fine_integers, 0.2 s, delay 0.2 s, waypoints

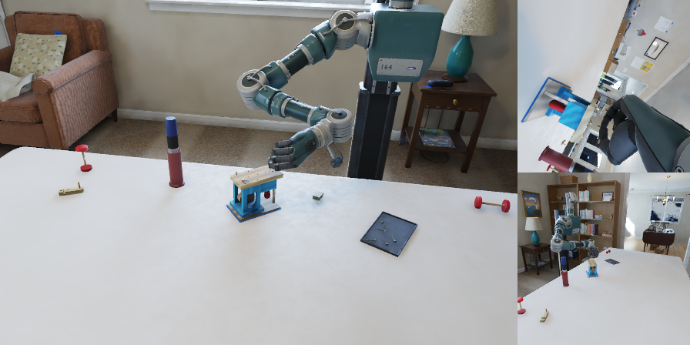R 501 -348 135, -1 -96 -29, 100 -1 0, 0, tips 18 40 106, 19 53 108, 6 45 63, -10 43 56, -22 42 51. Base. Camera 1442 -235 662, -85 -12 -51, -15 99 1
50101,-34833,13481,14375,14169,-10607,0,1796,4020,10640,1936,5268,10804,612,4456,6288,-1007,4271,5600,-2168,4213,5099,0,0,0

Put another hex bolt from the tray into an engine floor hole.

50085,-34764,12080,13901,13696,-10965,35,1881,4490,10423,1995,4889,10592,611,4459,6324,-1016,4287,5574,-2138,4217,5106,-8,33,-4
